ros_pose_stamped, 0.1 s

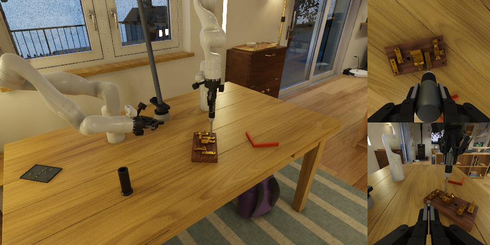R 332 -190 179, -1 96 -26, 100 1 0, 2. L 418 60 221, 0 0 -100, -63 78 0, 31. Camera 1186 -616 687, -73 49 -48, 57 82 -3
right_pose: {position: {x: 0.3322, y: -0.1900, z: 0.1792}, orientation: {x: -0.559, y: -0.565, z: -0.428, w: 0.430}}
right_gripper: {position: 0.0017}
left_pose: {position: {x: 0.4183, y: 0.0595, z: 0.2212}, orientation: {x: -0.334, y: 0.943, z: 0.001, w: 0.002}}
left_gripper: {position: 0.0310}

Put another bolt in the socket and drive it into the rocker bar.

right_pose: {position: {x: 0.3323, y: -0.1898, z: 0.1789}, orientation: {x: -0.559, y: -0.565, z: -0.428, w: 0.430}}
right_gripper: {position: 0.0000}
left_pose: {position: {x: 0.4188, y: 0.0599, z: 0.2177}, orientation: {x: -0.334, y: 0.943, z: 0.000, w: 0.006}}
left_gripper: {position: 0.0000}
